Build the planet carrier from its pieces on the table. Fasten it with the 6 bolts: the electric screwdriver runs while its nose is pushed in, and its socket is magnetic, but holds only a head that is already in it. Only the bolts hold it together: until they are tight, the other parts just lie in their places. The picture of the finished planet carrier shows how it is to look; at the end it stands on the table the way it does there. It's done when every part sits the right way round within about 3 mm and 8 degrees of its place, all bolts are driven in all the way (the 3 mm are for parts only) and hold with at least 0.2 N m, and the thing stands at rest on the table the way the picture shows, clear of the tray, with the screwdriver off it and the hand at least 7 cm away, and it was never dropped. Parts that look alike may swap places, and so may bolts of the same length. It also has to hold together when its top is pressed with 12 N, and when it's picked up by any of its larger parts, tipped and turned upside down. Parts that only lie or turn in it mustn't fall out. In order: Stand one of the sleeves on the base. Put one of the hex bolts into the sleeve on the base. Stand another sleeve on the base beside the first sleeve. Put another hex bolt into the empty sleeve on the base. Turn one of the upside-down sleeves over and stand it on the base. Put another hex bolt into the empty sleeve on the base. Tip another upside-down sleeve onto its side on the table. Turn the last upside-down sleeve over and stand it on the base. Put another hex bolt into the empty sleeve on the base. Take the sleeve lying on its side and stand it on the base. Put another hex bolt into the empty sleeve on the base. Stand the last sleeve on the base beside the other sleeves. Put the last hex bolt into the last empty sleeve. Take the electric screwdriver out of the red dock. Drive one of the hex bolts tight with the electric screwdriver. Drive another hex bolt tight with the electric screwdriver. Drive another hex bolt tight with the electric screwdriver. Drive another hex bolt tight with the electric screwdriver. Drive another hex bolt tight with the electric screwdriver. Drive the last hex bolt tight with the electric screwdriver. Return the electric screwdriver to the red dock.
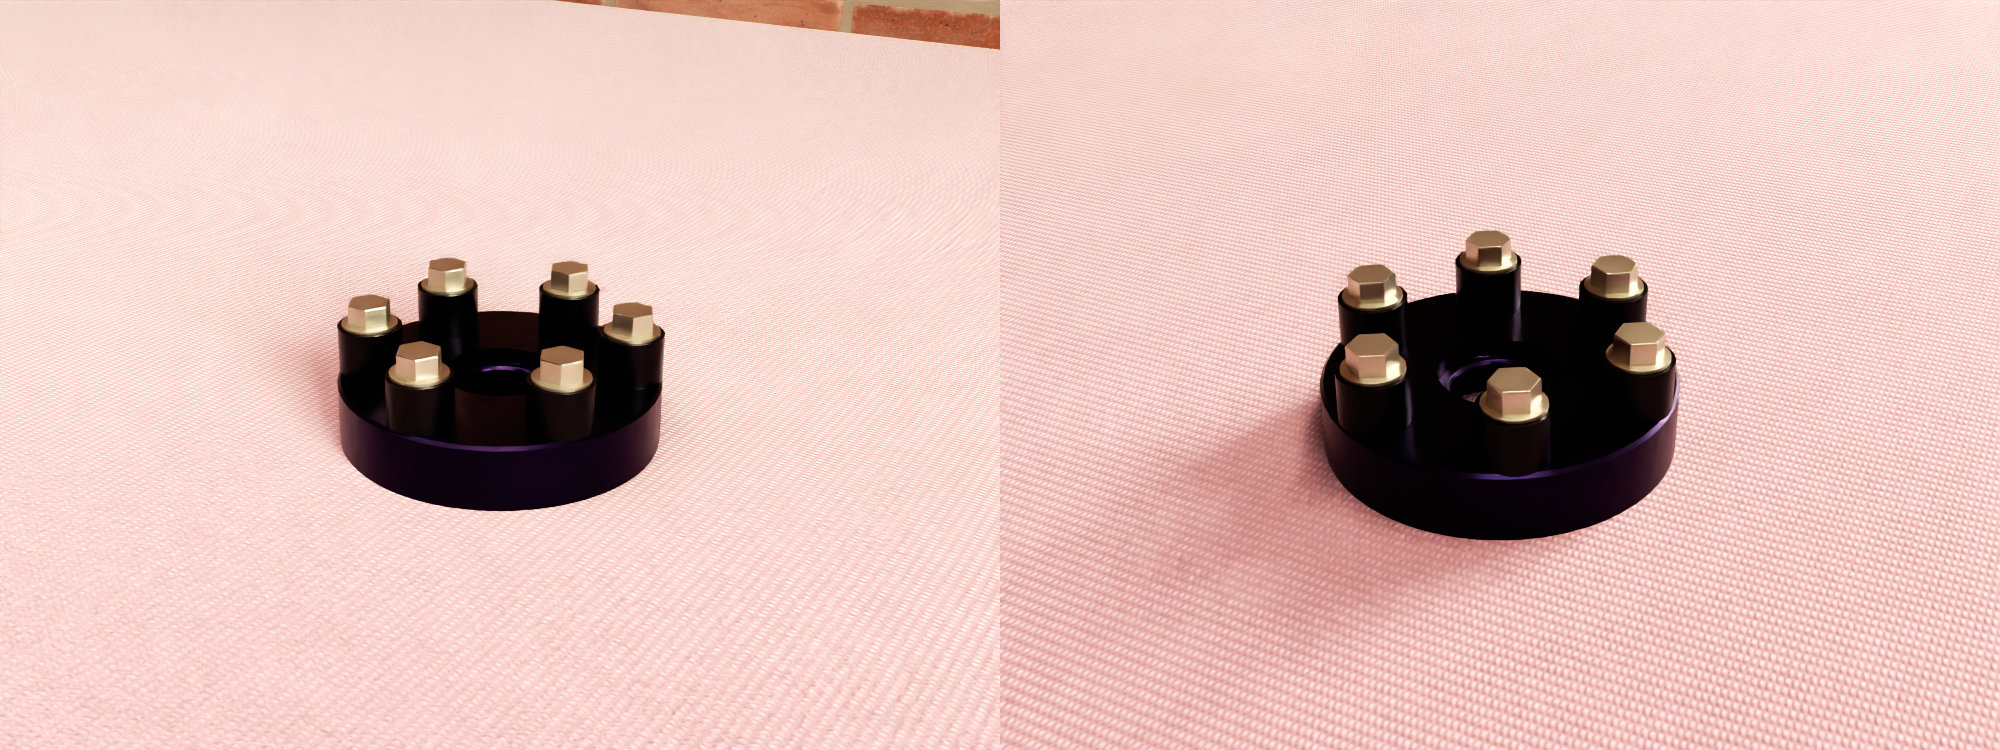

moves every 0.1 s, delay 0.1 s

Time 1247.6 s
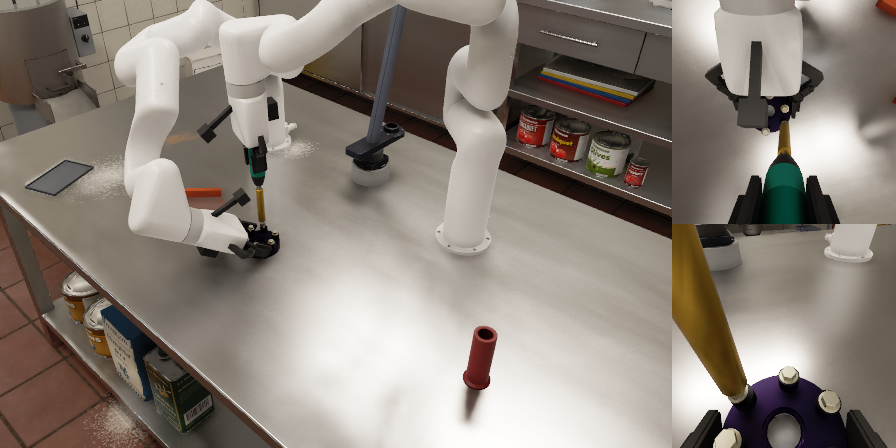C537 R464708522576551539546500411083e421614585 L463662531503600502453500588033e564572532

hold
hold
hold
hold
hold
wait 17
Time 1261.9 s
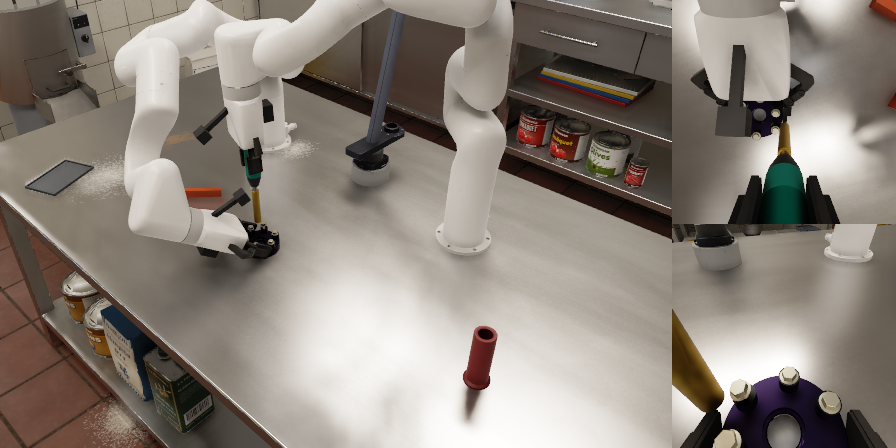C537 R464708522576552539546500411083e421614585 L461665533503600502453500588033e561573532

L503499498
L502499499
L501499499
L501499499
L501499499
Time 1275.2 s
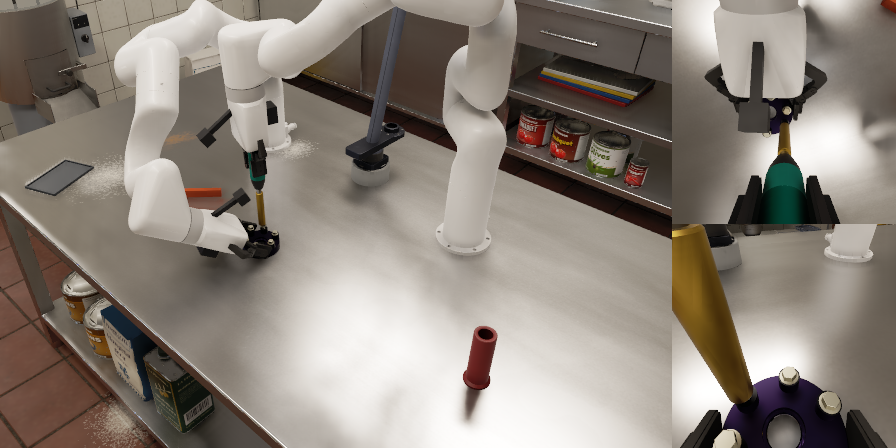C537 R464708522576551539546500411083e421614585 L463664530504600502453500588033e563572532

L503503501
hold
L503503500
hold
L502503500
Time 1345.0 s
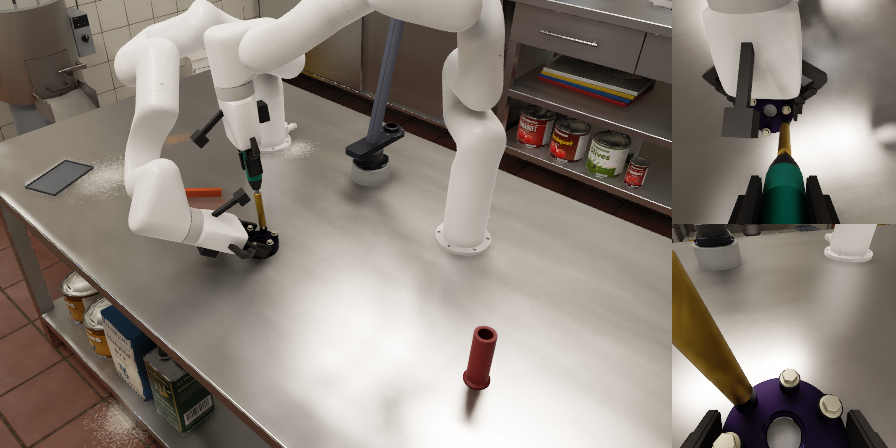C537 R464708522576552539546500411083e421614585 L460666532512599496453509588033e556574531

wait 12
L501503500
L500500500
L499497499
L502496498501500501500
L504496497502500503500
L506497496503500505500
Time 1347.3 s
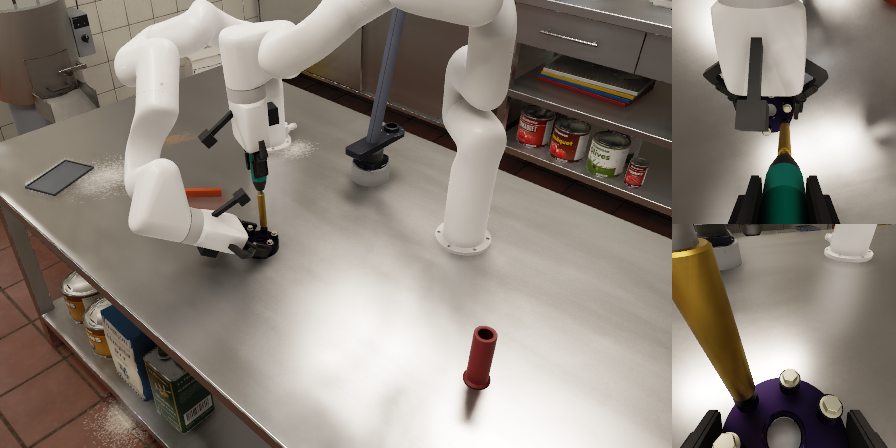C537 R464708522576551539546500411083e421614585 L464665530504600501453501588033e563572532

hold
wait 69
L501500500
L501503500
L501505500
L501507500
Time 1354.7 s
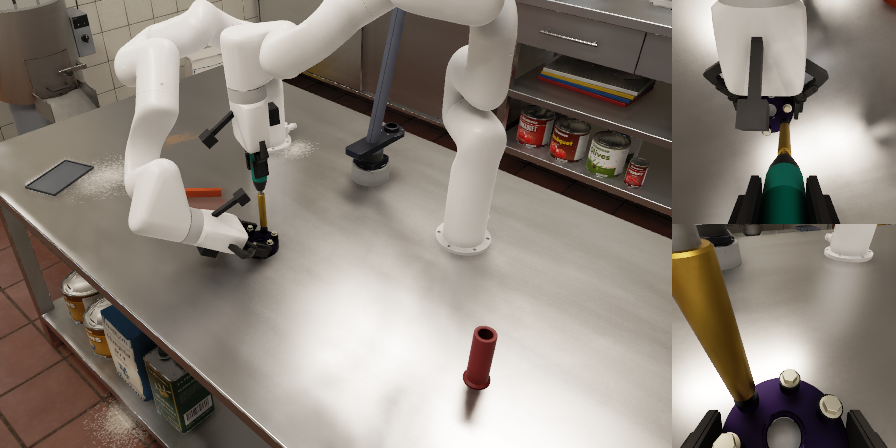C537 R464708522576552540546500411083e421614585 L464665530504600501453501588033e563572532

L502508500
L502507500
L503506500
L503507500
hold
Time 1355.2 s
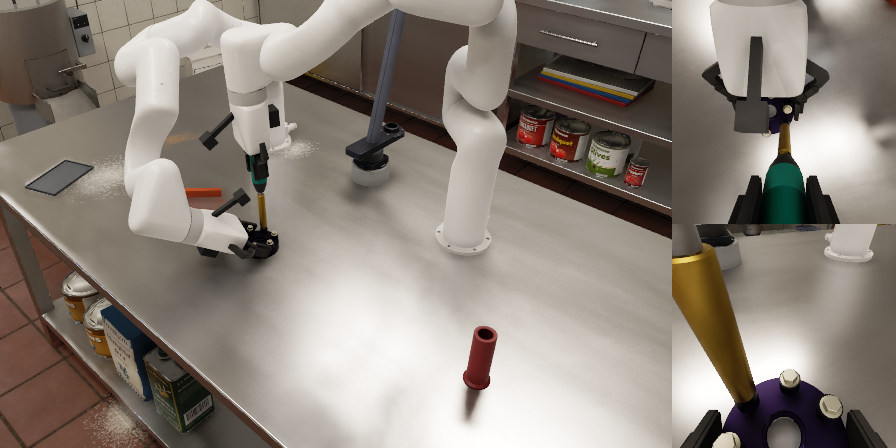C537 R464708522576552539546500411083e421614585 L464666530504600501453501588033e563572532

L503507500
L503507500
L503508500
hold
hold
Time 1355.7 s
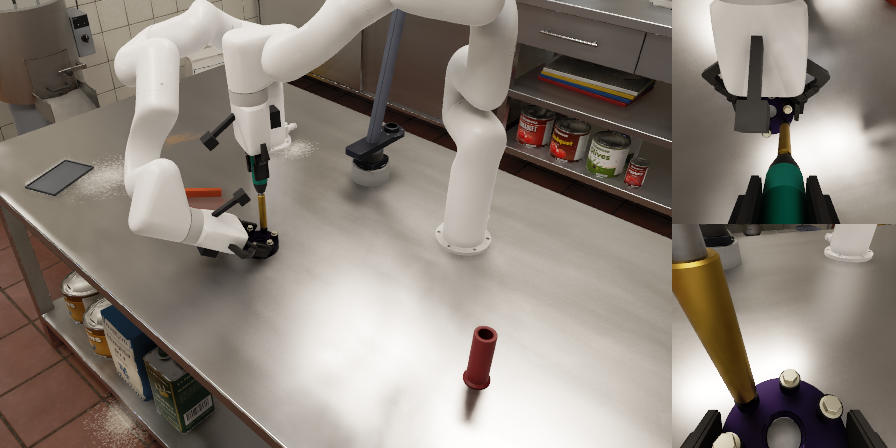C537 R464708522576552539546500411083e421614585 L464667530503600501453501588033e564572532

hold
L503508500
hold
hold
L502507500
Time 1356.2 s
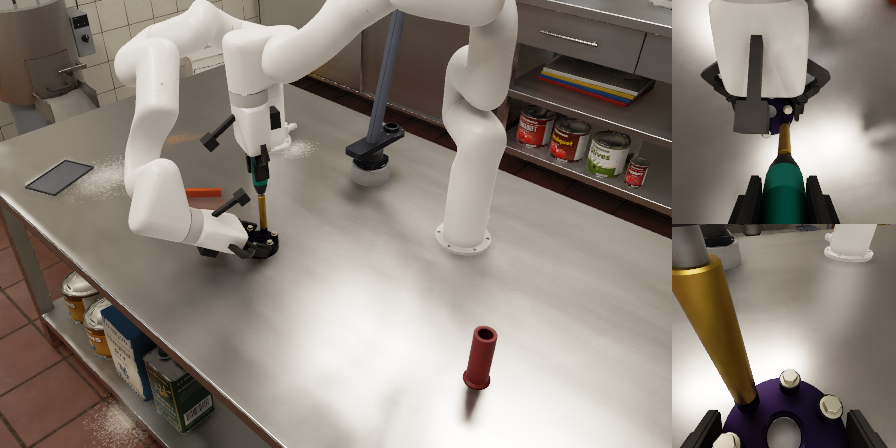C537 R464708523576552539546500411083e421614585 L464667530503600501453501588033e564572532

L502508500
hold
hold
L503508500
hold
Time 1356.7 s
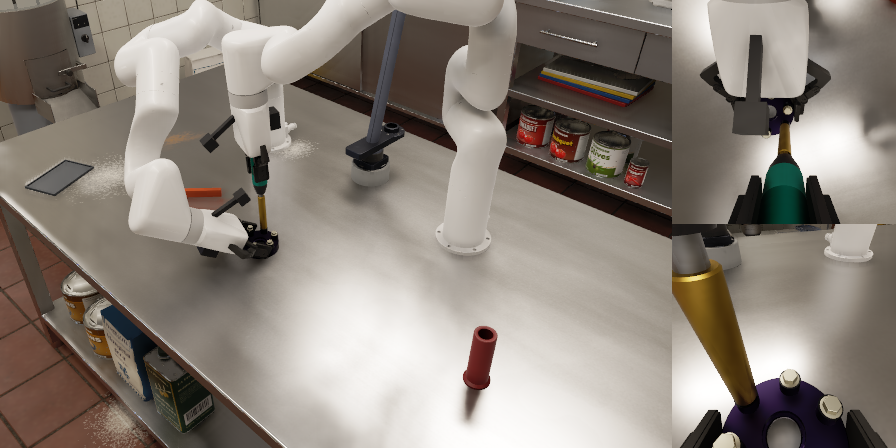C537 R464708523576552539546500411083e421614585 L464667530503600501453501588033e563572532

hold
hold
L503507500
L503508500
hold
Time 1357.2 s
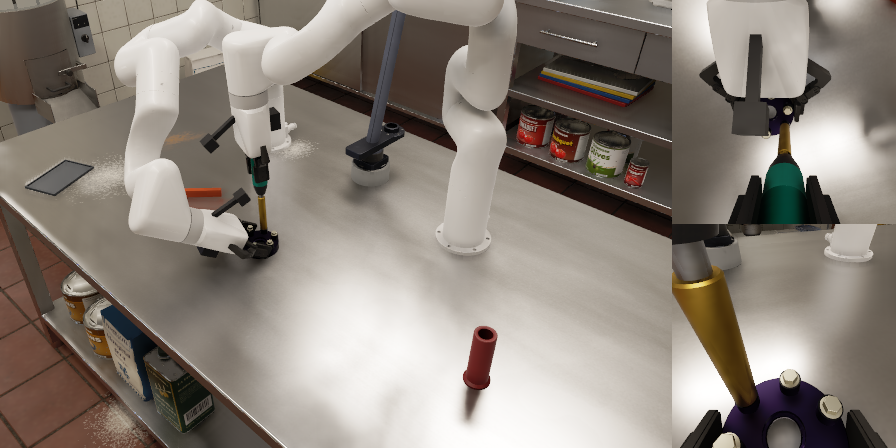C537 R464708523576551539546500411083e421614585 L464668530503600501452501588033e563572532

hold
L503508500
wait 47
R500500500 L502508500
R500501500 L501505500
R501502500 L500502500
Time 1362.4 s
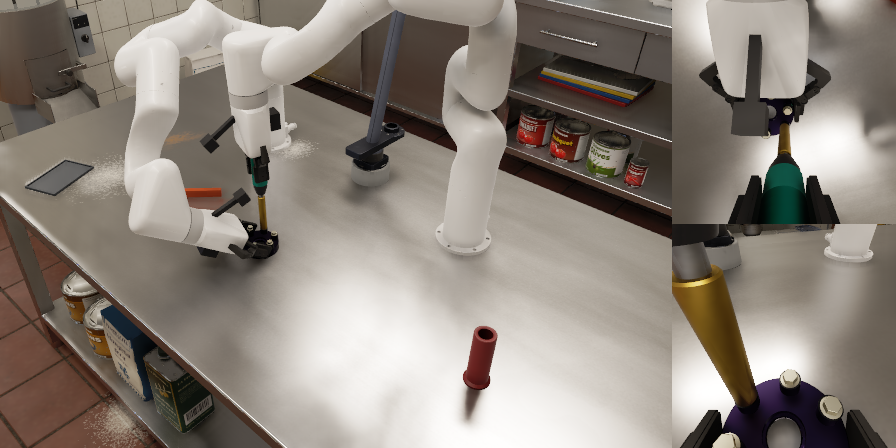C537 R464708523576551539546500411083e421614585 L464668530503600501453501588033e563572532

L500499500
L500497500
L501496500
L500493500
L500489500
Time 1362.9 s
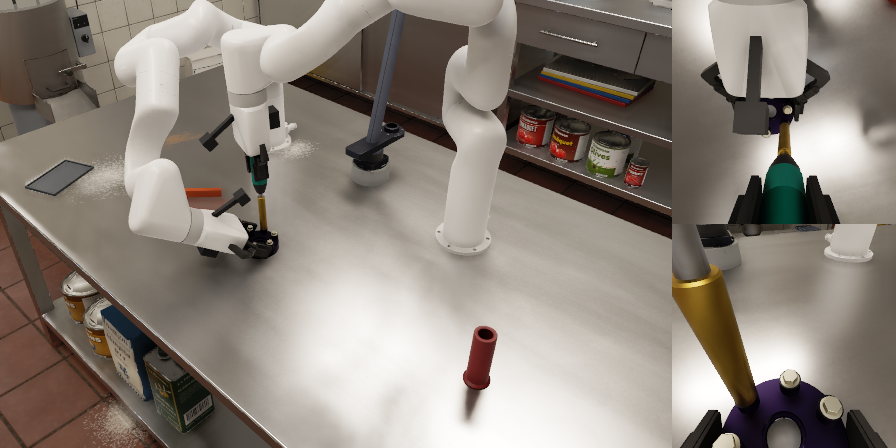C537 R464708523576551540546500411083e421614585 L464667530503600501453501588033e563572532

L499487500
L499487500
L495486499
R501501500 L489490497501500500500
R501500500 L484495495
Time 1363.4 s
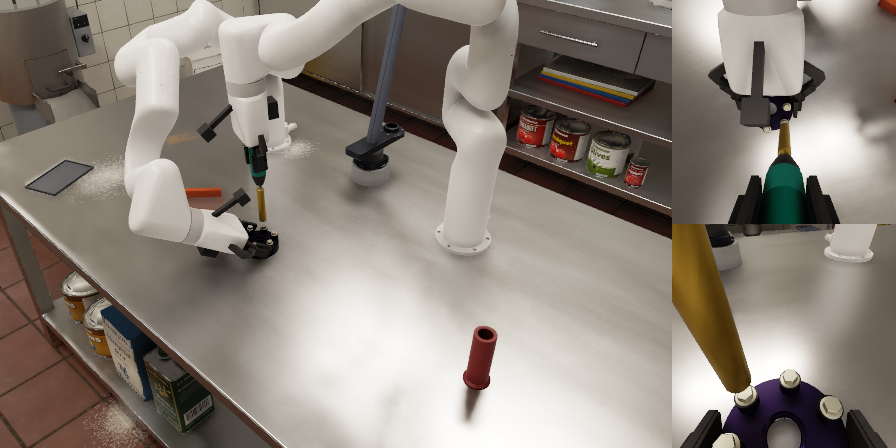C537 R464708523576551540546500411083e421614585 L463661530504600501453501588033e564572532

L486501495
L489500497
L495500499500500501500
hold
hold
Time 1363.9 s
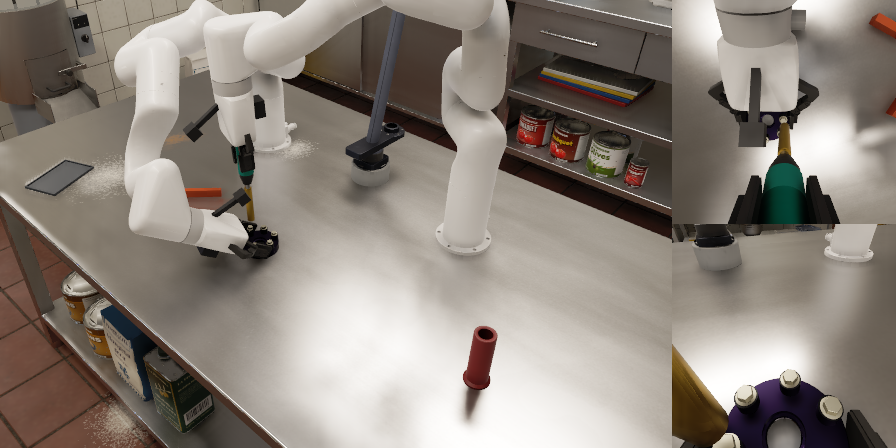C537 R464708523576552540546500411083e421614585 L457660528504600502453500588033e559573531

L500499500
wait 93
L501500500500500501500
L505503500499500504500
L508505501498500506500
L508504501498500506500
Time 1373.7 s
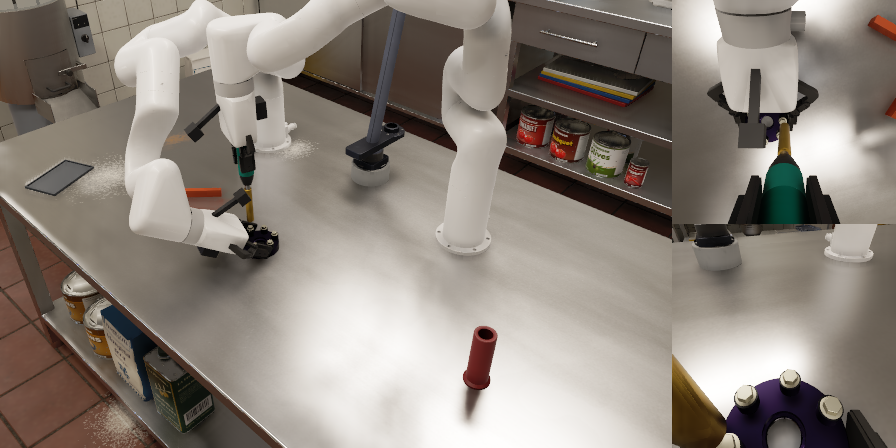C537 R464708523576552540546500411083e421614584 L458661528501600502453499588033e561573531

L506502502498500505500
hold
hold
L500499499
hold
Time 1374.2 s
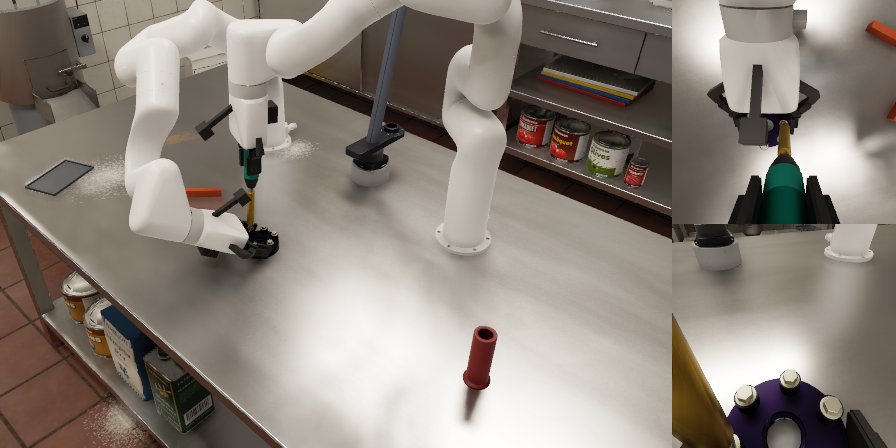C537 R464708523576552540546500411083e421614584 L461662529494600499453498588033e566572532

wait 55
L500500500
L499502499
L499503499
L499503499
L499502499
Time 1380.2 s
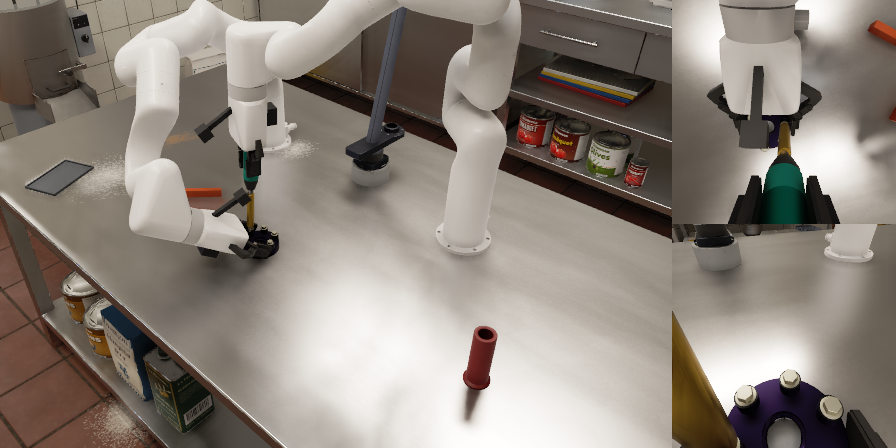C537 R464708523576552540546500411083e421614584 L460663528494600499453498588033e566572532

L500502499
L500501500
L501501500
L501502500
L501503500
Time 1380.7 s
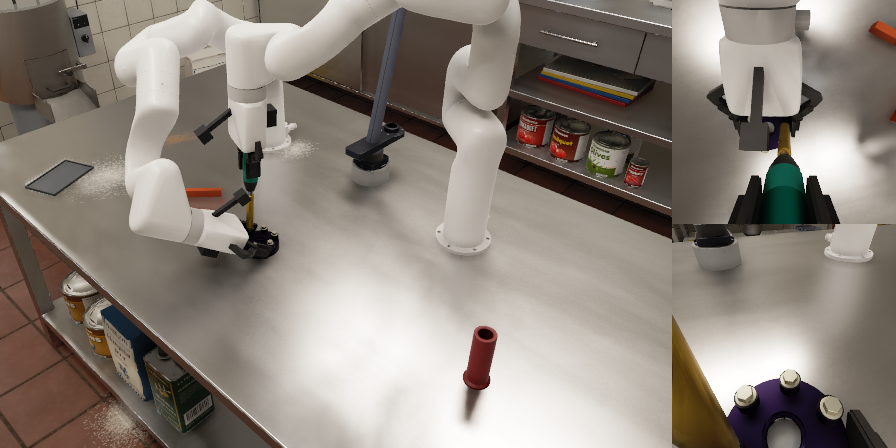C537 R464708523576552540546500411083e421614584 L460664528494600499453498588033e565572532

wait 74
L500501501
L500499501
L500497502
L500494501
L500493501
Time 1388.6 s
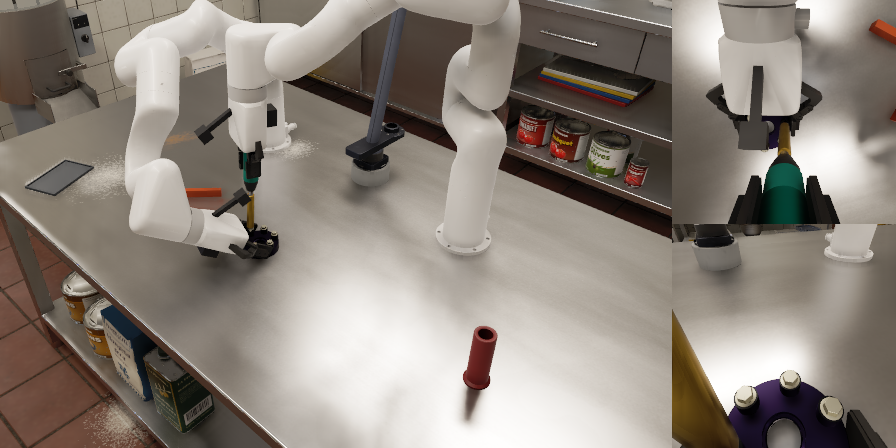C537 R464708523576552540546500411083e421614585 L460664528495600499452498588033e565572532

L500494500
hold
hold
hold
hold
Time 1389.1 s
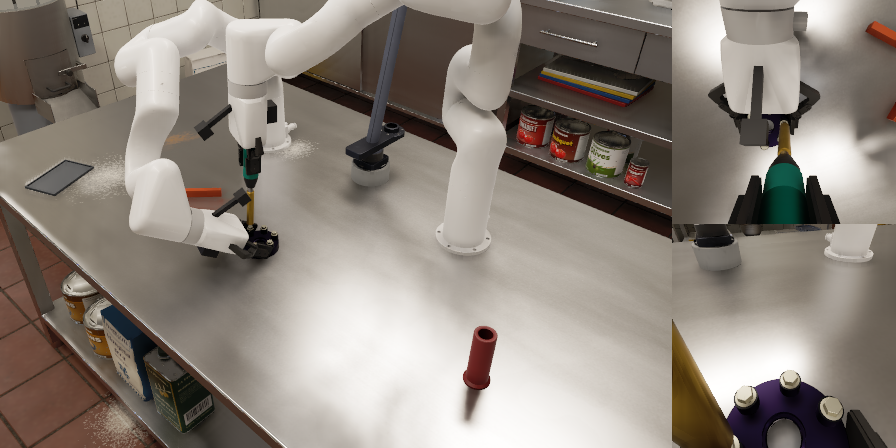C537 R464708523576551539546500411083e421614585 L460662529494600499453498588033e566572532

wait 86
L500501500
L499503500
L500504500
L500503500
L500502500
L499502500
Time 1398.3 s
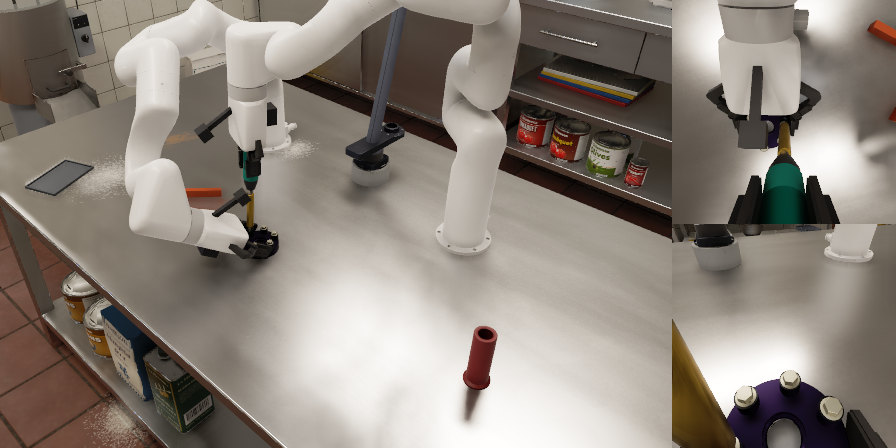C537 R464708523576552539546500411083e421614585 L460664529494600499453498588033e566572532

hold
L500501500
L501502500
L502503500
hold
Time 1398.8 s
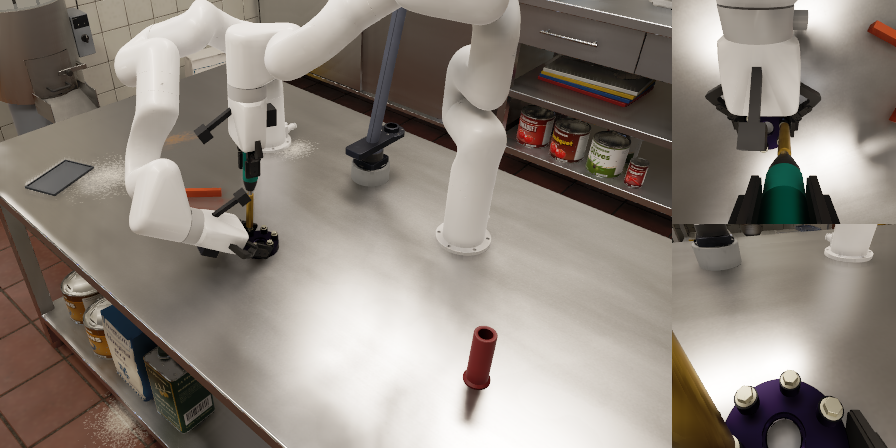C537 R464708523576552539546500411083e421614585 L460664529494600499453498588033e565572532

hold
hold
hold
hold
hold
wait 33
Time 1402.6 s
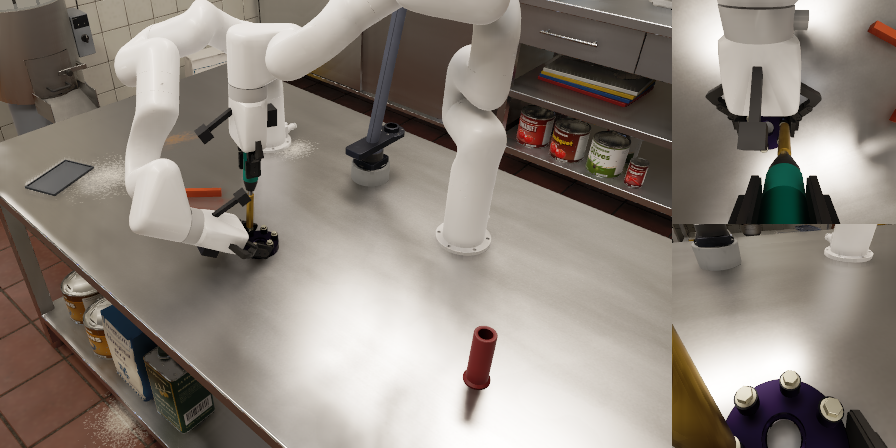C537 R464708523576552539546500411083e421614585 L460664529494600499453498588033e566572532

hold
hold
hold
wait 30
L501502500
L501499499
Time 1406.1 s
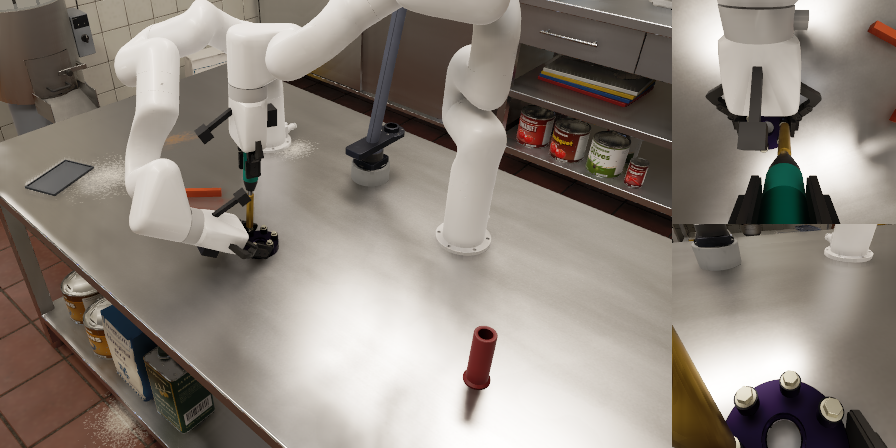C537 R464708523576552539546500411083e421614585 L460664529494600499453498588033e566572532

L501496499
L499494499
L498493499501500500500
L499495499
L500498498
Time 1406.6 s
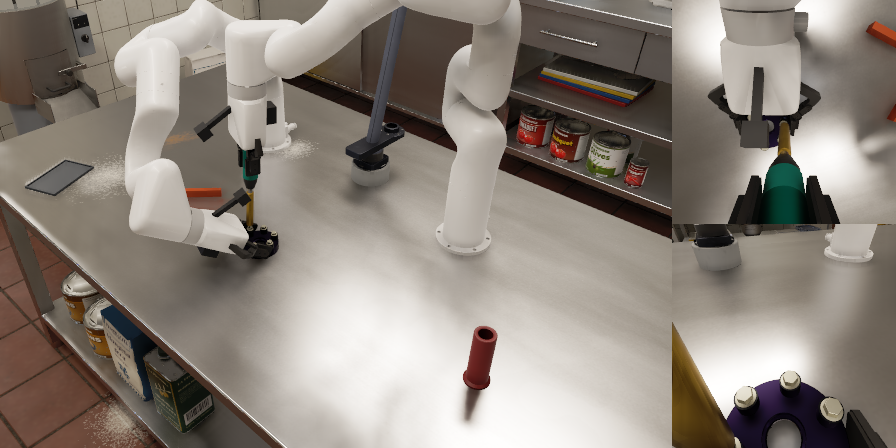C537 R464708523576552540546500411083e421614585 L460663528495600500453498588033e566572532

hold
hold
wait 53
L500500500
L500502499
L500503499
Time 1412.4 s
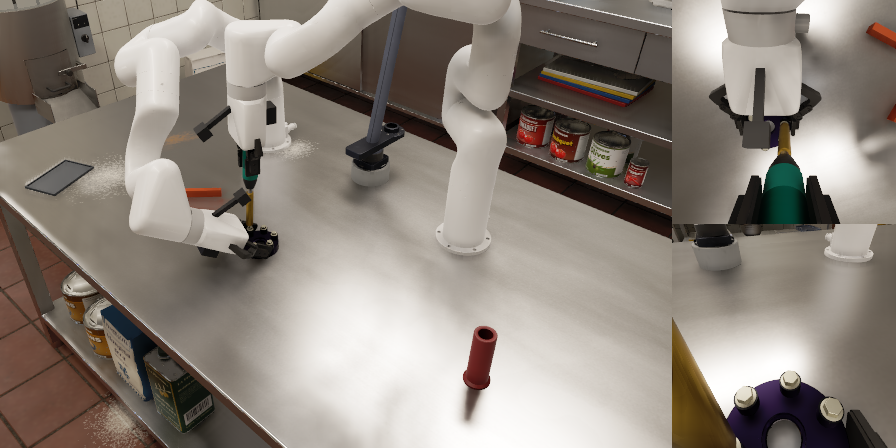C537 R464708523576552539546500411083e421614585 L460662528494600500453498588033e566572532

L500503499
L500501500
L500502500
L500502500
L501501500
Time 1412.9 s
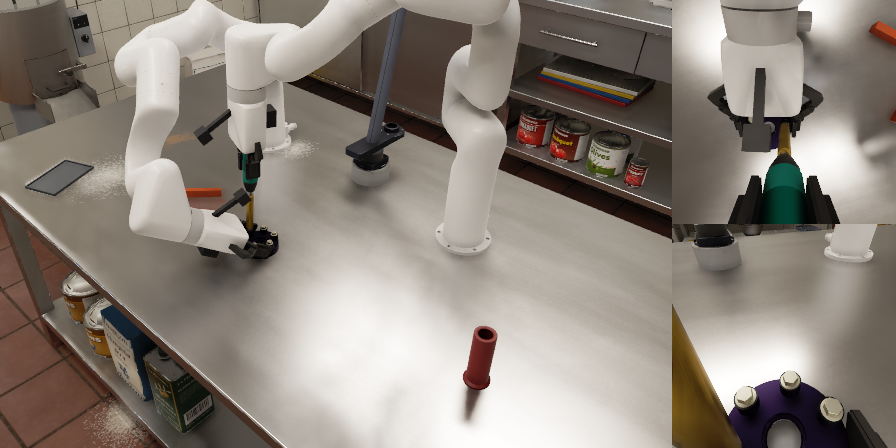C537 R464708523576552539546500411083e421614585 L460664527494600500453498588033e565572532

hold
L502502500
hold
hold
hold
hold
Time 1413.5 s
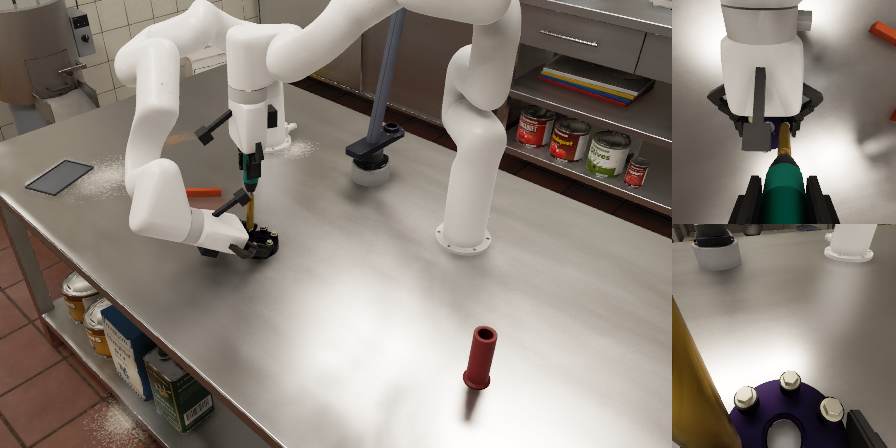C537 R464708523576552539546500411083e421614585 L460664528494600500453497588033e566572532

hold
hold
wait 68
L501500500
L500497501
L499494502500500499500
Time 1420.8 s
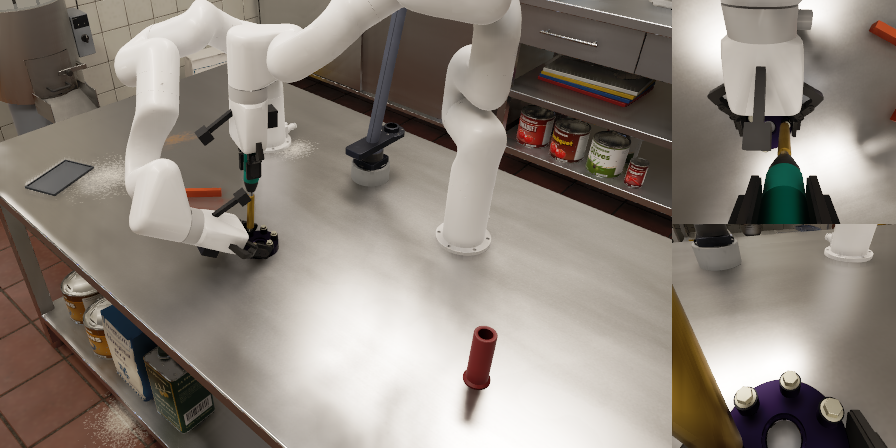C537 R464708523576552539546500411083e421614585 L461664527494600500453498588033e566572532

L496492504499500499500
L496493505498500499500
L496497505498500498500
L498499502
hold
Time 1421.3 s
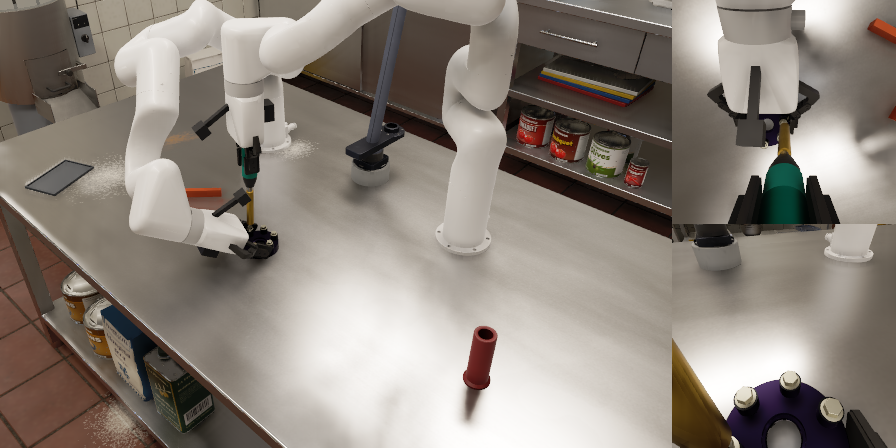C537 R464708523576551540546500411083e421614585 L459662529497600498453501588033e564572532

hold
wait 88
L500501498
L500503497
L500503497
L500502499
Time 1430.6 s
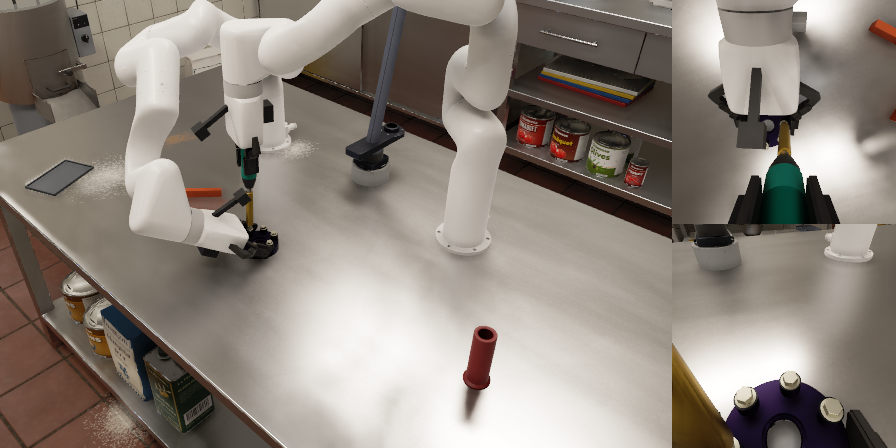C537 R464708523576552539546500411083e421614585 L459663529497600498452501588033e564572532

L499502500
L500503500
hold
hold
L501501500
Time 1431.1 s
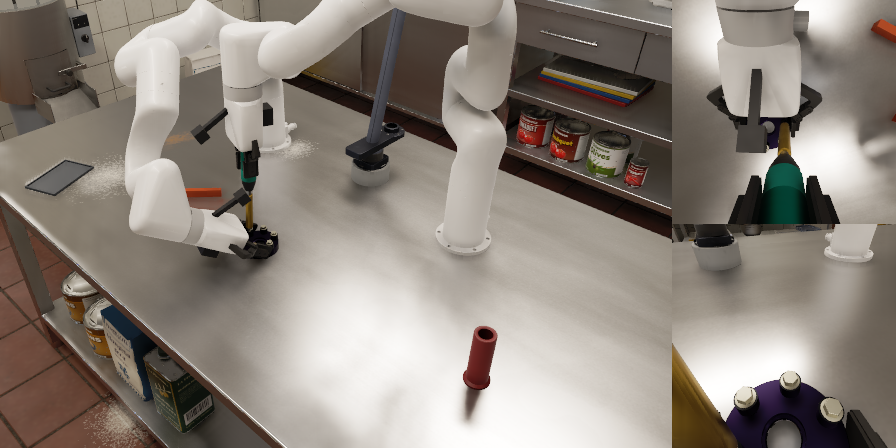C537 R464708523576552539546500411083e421614585 L459664529497600498453500588033e563572532

hold
hold
hold
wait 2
L501502500
hold
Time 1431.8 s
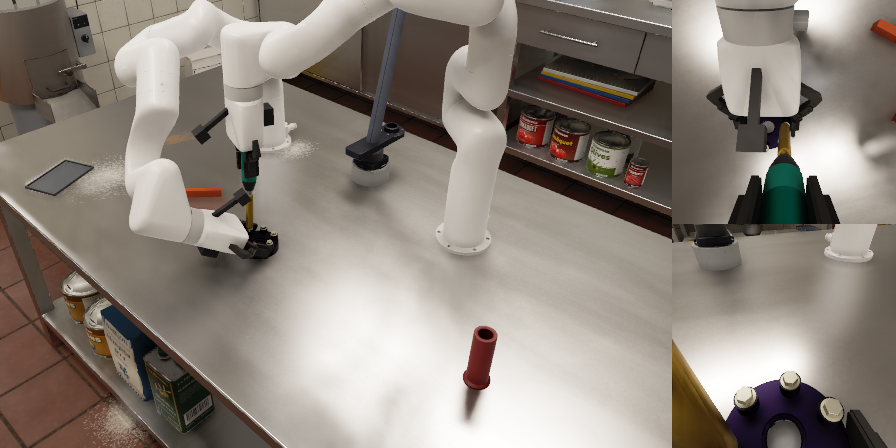C537 R464708523576552539546500411083e421614585 L459664529497600498452500588033e563572532

hold
hold
hold
L500503500
hold
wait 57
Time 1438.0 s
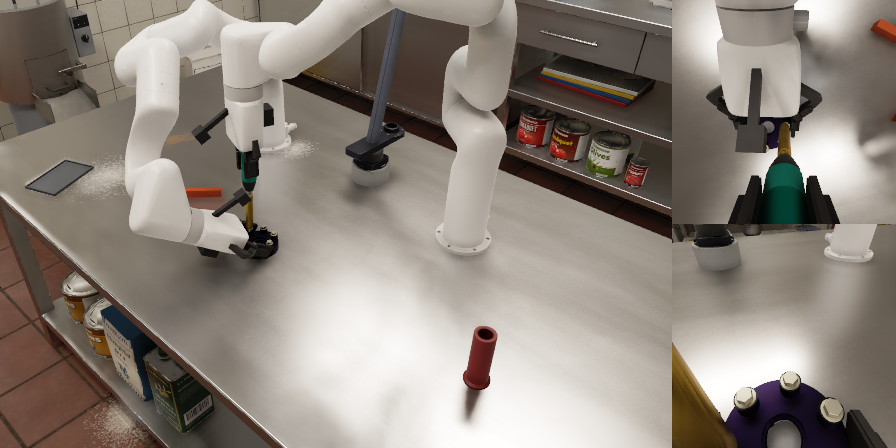C537 R464708523576552539546500411083e421614585 L459664529497600498452500588033e563572532

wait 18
L500502500
hold
hold
L500502500
hold
L501502500
L501502501
hold
L499502501
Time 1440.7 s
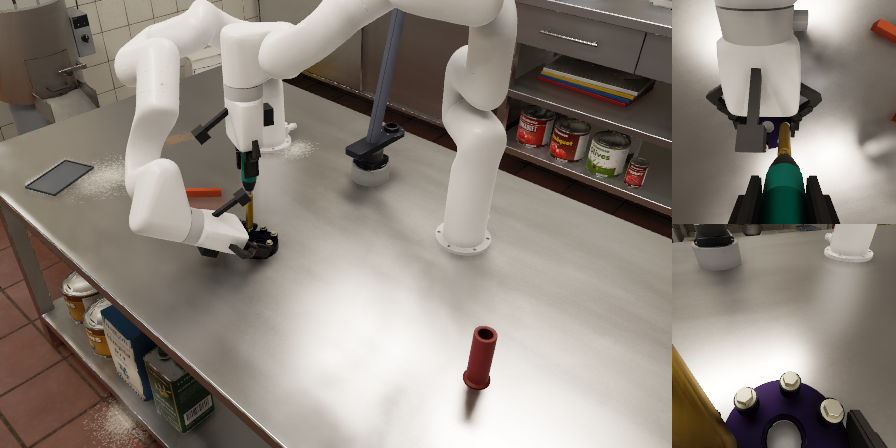C537 R464708523576552539546500411083e421614585 L459664529497600498452500588033e563572532

hold
hold
hold
L501502500
hold
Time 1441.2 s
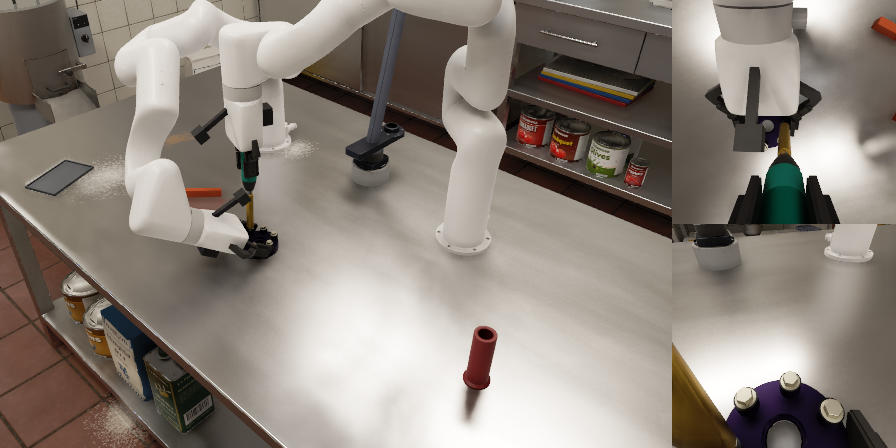C537 R464708523576551540546500411083e421614584 L459664529498600498452501588033e562573532

hold
hold
L499501500
L499499502
L499499501
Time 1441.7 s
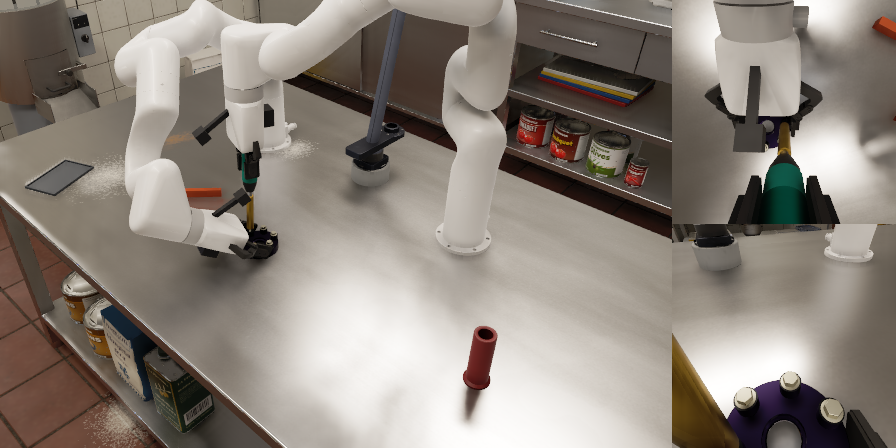C537 R464708523576552540546500411083e421614584 L459665529497600498452501588033e563573532

L501499501
hold
L501499499
L500499500
hold
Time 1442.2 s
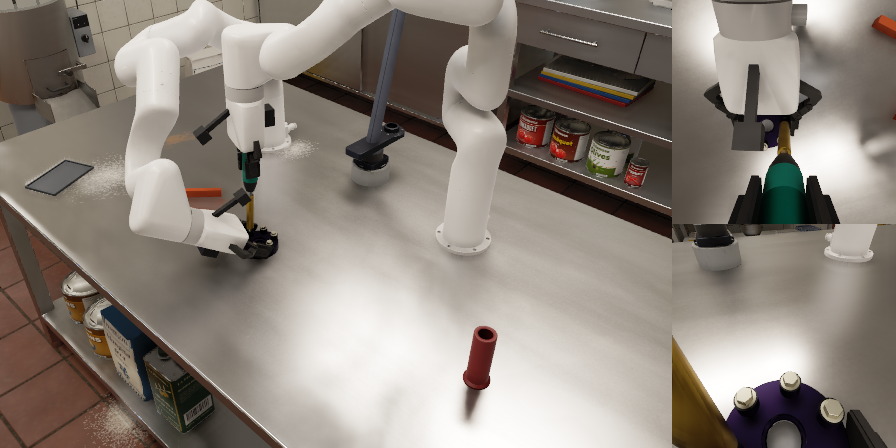C537 R464708523576551540546500411083e421614584 L460665529497600498453501588033e563572532

hold
L498498500
hold
L499499499
hold
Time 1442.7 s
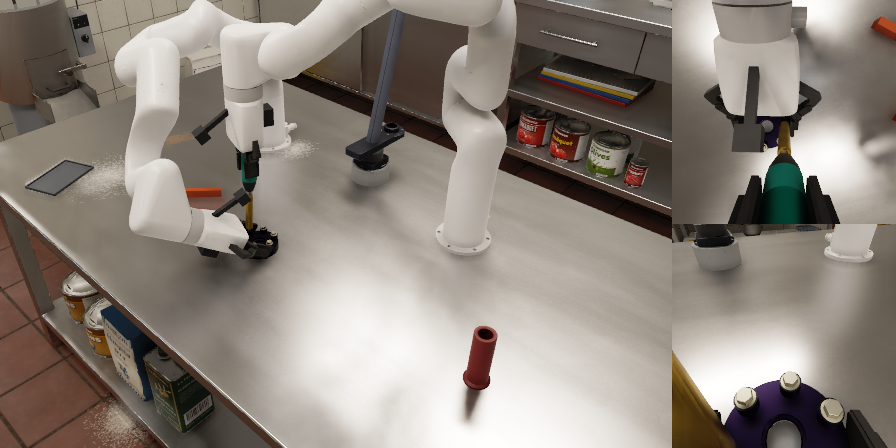C537 R464708523576552540546500411083e421614584 L459665529497600498453501588033e563573532

hold
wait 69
L497499499501500498500
L493500497502500496500
L491500496502500495500
L491500496502500496500
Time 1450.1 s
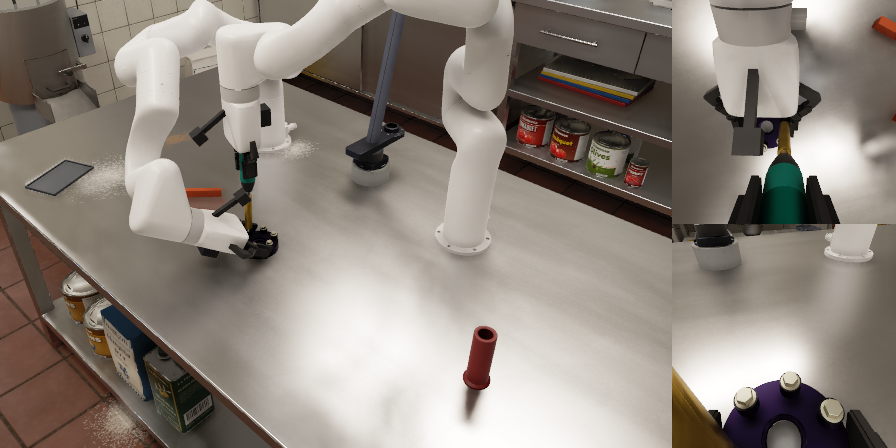C537 R464708523576552540546500411083e421614585 L458665529500600499453501588033e560573531

L494499498502501497500
L497499498501500499500
L500499500
hold
hold
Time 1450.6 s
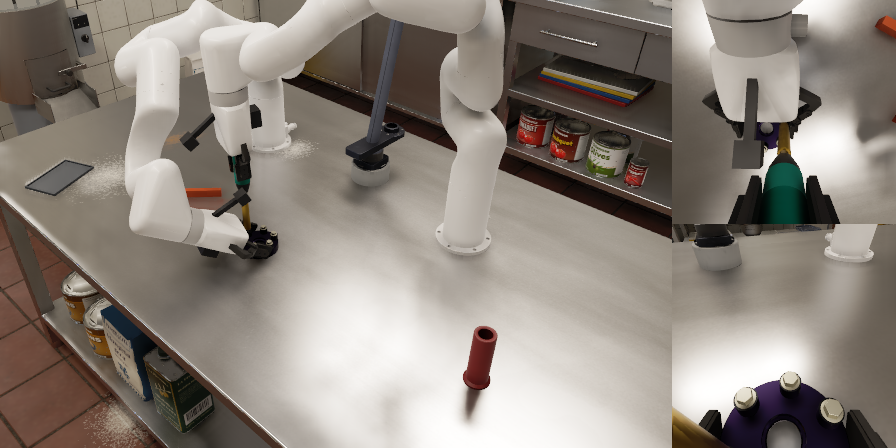C537 R464708523576551540546500411083e421614584 L455665527504600502453500588033e555574530

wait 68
L500500500
L501503500
L501506500
L502508500
L503508500
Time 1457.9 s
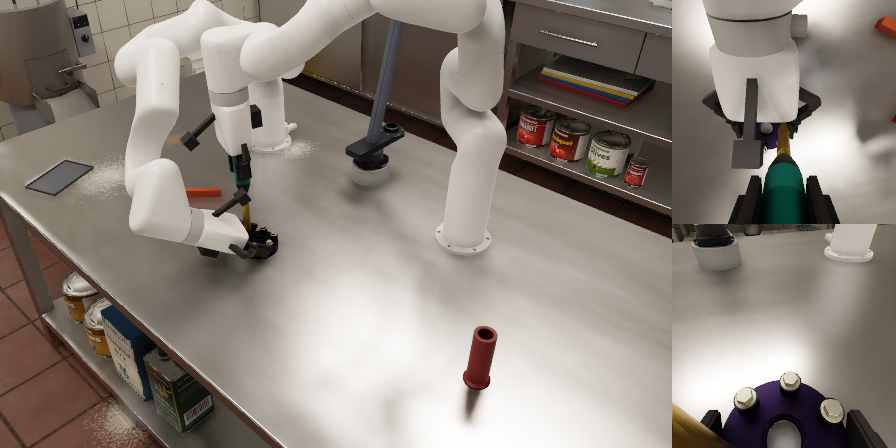C537 R464708523576552539546500411083e421614585 L455665527504600501453501588033e556574530

L503507500
L504507501
hold
L505508501
L505509501
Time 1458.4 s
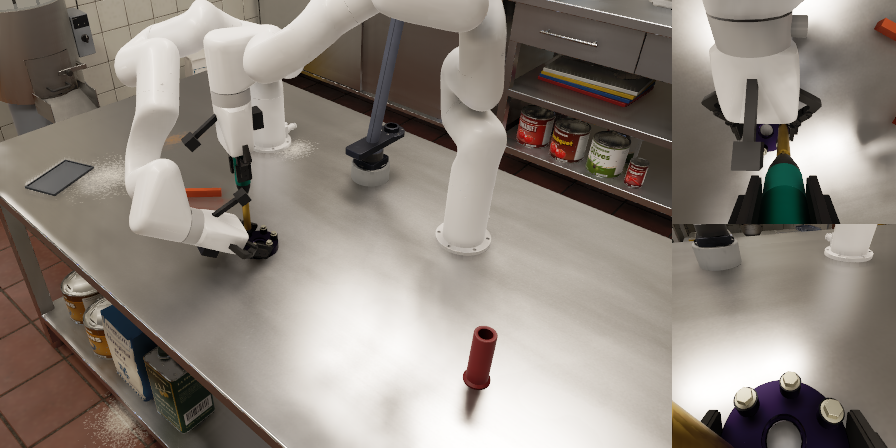C537 R464708523576552540546500411083e421614584 L455666527502600501453500588033e557574530

hold
hold
L503509502
hold
hold
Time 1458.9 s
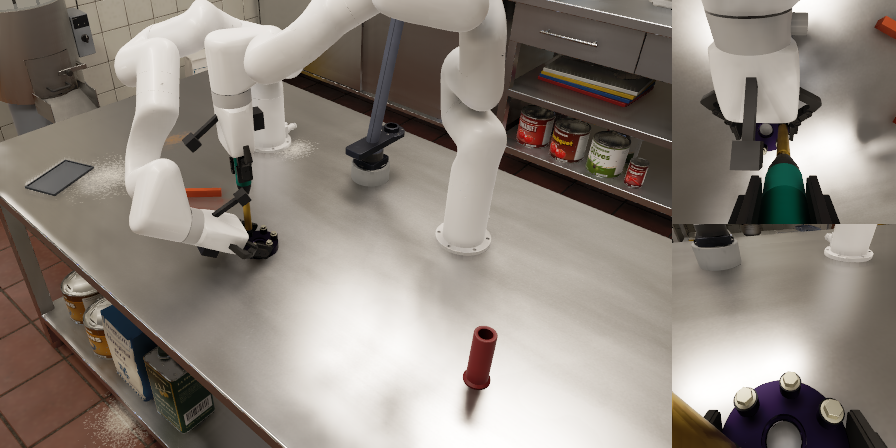C537 R464708523576552539546500411083e421614585 L456666528502600501453500588033e557574530

hold
L504509500
hold
hold
L503508500
